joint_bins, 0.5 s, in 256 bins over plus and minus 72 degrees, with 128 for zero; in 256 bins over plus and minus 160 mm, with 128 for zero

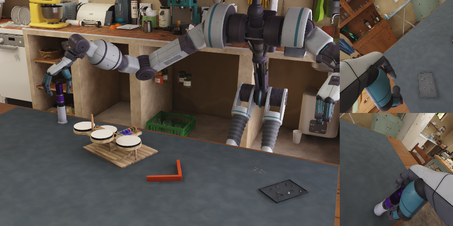R joints 31 55 32 91 36 -84 22, 582 -835 929, 0 0 -100, 72 -69 0, 63, tips 21 16 153, 34 100 155, 8 100 155. L joints 62 57 -10 115 60 -90 18, 692 399 1033, 0 0 -100, -98 18 0, 12, tips 24 -35 133, 26 -81 135, 9 -55 93. Torso joints 417. Base. Camera 2017 472 1547, -84 -41 -37, -44 90 0

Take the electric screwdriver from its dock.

126 124 127 126 125 134 128 136 128 128 128 128 128 128 128 128 128 128 128 128 128 128 128 128 25 128 128 128 128 128 128 128 128 128 128 128 128 128
